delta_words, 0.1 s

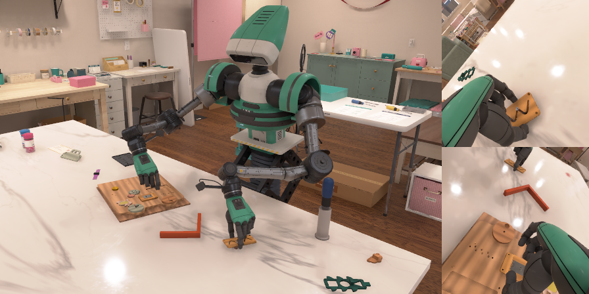R -247 652 1364, 8 98 15, 50 9 -86, 30, tips 16 16 107, 16 78 107, 6 43 74, -10 40 66, -21 39 59. L 60 697 1071, 1 100 -2, -41 2 91, 27, tips 15 -18 124, 15 -75 126, 6 -45 65, -10 -43 57, -22 -41 52. Base. Camera 713, 1 34 94, 100 -2 0

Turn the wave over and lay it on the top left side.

R right 6 up 19 away 2 tipnear 3 cw 1 tipright 3 close 1t500501500i500499500m500500500r500500500l500500500 L up 6 close 15t501493499i501507499m500500500r500500500l500500500
